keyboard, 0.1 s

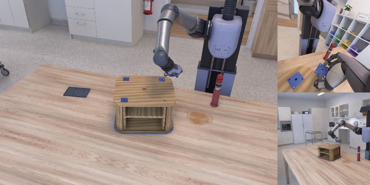R 181 672 1163, -10 89 45, 98 1 20, 18, tips 14 18 91, 14 60 91, 5 38 53, -8 36 47. Base. Camera 912, 0 56 83, 100 -1 0

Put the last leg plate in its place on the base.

> a2 f1 s6 e5 x15
